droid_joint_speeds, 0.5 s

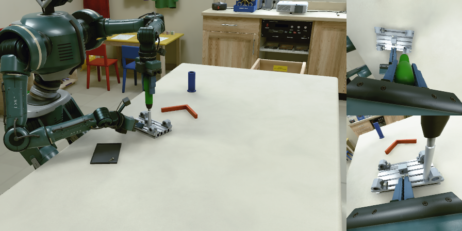R joints 10 28 -40 111 61 -44 143, 396 18 33, 30 83 -46, 94 -34 0, 3. L joints 95 15 -90 90 96 -91 -45, 450 4 199, -1 -1 -100, 87 -50 -1, 36. Torso joints 356. Base. Camera 1052 -1245 682, -34 85 -39, 93 37 -1

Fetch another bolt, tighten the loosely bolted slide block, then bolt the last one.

[0.02, 0.02, 0.03, 0.08, -0.01, -0.06, 0.07, 1.00, 0.23, -0.02, 0.13, -0.01, 0.22, -0.19, 0.05, 0.76, -0.002, 0.000, 0.000, 0.000]
